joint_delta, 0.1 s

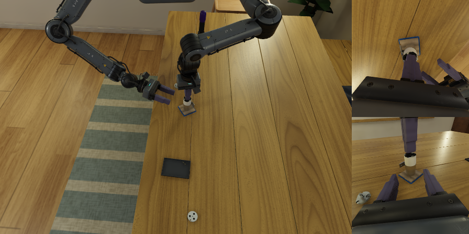R joints 44 46 -107 101 23 12 -143, 386 -7 60, 36 91 -20, 93 -34 14, 60. L joints 76 22 -94 100 -83 -15 -7, 420 73 100, 0 0 -100, 10 -99 0, 0. Torso joints 745. Base. Camera 1116 -11 918, -58 3 -81, 5 100 0

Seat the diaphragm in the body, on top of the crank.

R500500500500500500500500 L493501500497502494530500 B500500500
